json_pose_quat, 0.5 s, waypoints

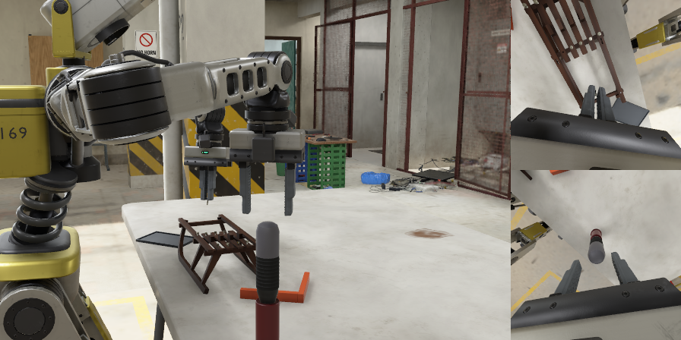R 313 -345 251, 0 0 -100, 87 -50 0, 56. L 340 164 165, -8 -12 -99, -82 57 0, 6. Base. Camera 22 -1134 447, 32 93 -16, 95 -32 0
{"right": {"position": [0.313, -0.345, 0.251], "rotation": [0.000, -0.866, -0.500, 0.001], "gripper": 0.056}, "left": {"position": [0.340, 0.164, 0.165], "rotation": [0.063, 0.464, -0.883, 0.033], "gripper": 0.006}, "base": [0.000, 0.000, 0.000]}

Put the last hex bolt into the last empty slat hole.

{"right": {"position": [0.312, -0.345, 0.249], "rotation": [0.001, -0.866, -0.500, 0.001]}, "left": {"position": [0.365, 0.096, 0.170], "rotation": [-0.045, 0.578, -0.814, -0.035], "gripper": 0.004}}
